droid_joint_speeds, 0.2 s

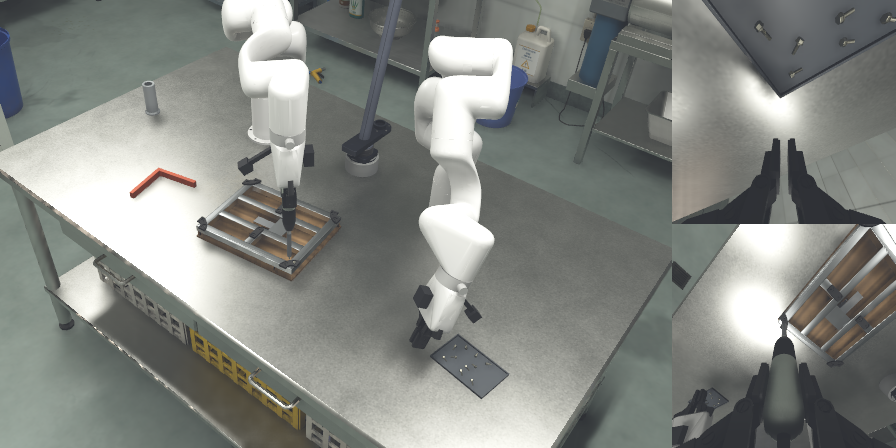R joints 44 34 7 63 -3 82 92, 482 143 1024, 0 0 -100, -67 -74 0, 31. L joints 7 11 -34 139 60 26 60, 482 528 831, 39 -12 -91, 61 77 16, 8. Camera 1370 960 1989, -60 -46 -66, -63 78 3

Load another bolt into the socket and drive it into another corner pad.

[0.00, 0.00, 0.00, 0.00, 0.00, 0.00, 0.00, 1.00, -0.04, 0.00, -0.07, 0.10, 0.42, -0.27, 0.81, 0.90]
